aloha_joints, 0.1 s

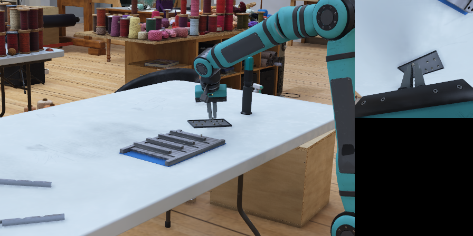R joints 17 9 107 -25 52 58, 717 -272 55, 12 -39 -91, 88 47 -8, 6. Base. Camera -322 1526 572, 54 -81 -25, -83 -56 2
[0.289, 0.157, 1.863, -0.434, 0.915, 1.006, 0.05, 0.000, 0.000, 0.000]

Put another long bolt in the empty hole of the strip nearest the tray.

[0.288, 0.224, 1.726, -0.075, 1.195, 1.007, 0.00, 0.000, 0.000, 0.000]
